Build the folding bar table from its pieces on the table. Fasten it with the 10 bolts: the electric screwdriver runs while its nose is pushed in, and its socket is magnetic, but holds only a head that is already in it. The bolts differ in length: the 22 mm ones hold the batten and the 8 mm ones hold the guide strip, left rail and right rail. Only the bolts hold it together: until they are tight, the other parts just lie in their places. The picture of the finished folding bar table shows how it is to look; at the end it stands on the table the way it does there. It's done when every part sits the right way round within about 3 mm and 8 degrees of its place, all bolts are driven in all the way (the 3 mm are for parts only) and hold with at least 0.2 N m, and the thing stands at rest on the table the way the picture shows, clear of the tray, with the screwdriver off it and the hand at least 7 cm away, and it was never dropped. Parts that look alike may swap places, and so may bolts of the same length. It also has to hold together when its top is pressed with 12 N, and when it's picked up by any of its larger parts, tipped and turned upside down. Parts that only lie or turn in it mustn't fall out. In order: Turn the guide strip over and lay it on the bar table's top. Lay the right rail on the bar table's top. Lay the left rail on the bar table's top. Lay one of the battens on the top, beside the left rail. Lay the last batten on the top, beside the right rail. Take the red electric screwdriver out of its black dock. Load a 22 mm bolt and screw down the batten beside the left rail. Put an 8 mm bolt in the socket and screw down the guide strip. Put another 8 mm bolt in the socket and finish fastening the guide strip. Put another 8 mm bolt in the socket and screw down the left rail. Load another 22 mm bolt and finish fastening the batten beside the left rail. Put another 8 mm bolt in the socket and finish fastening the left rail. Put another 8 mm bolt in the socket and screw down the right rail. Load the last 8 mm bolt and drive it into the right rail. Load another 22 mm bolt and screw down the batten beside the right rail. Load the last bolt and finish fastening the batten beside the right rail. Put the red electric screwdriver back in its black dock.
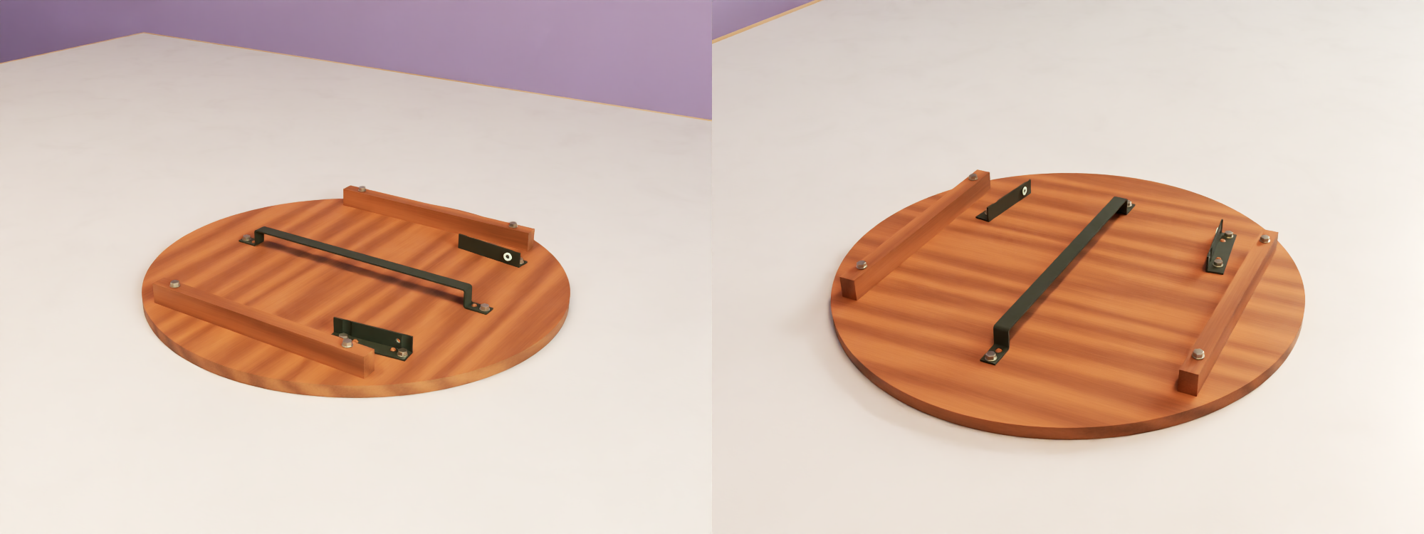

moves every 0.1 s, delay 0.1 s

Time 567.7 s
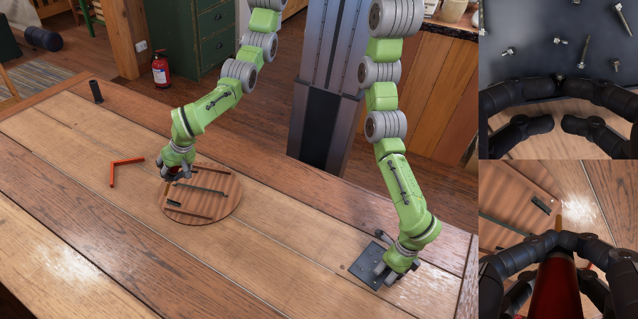C543 R449685431468592523413481455000t519494646i518506645m482509646r482489646e500634487 L611738375499600502583500555006t518511631i518489631m482489631r482511631e607656450

hold
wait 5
Lt500495500i500505500m500505500r500495500
hold
Lt500495500i500506500m500505500r500495500
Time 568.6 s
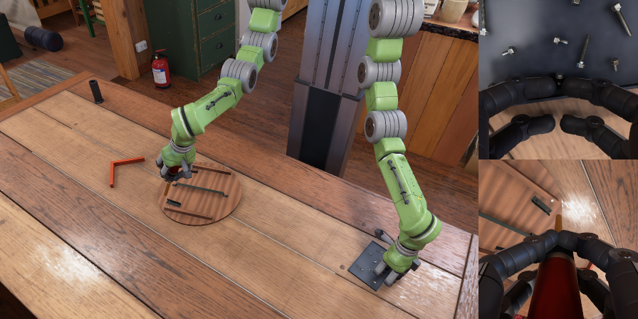C543 R449685431468592523413481455000t519494646i518506645m482509646r482489646e500634487 L611738375499600502583500555001t518509631i518491631m482491631r482508631e607656450

Lt500499498i500503498m500503498r500497498
Lt500498498i500503498m500503498r500497498
L500501501
L500502501
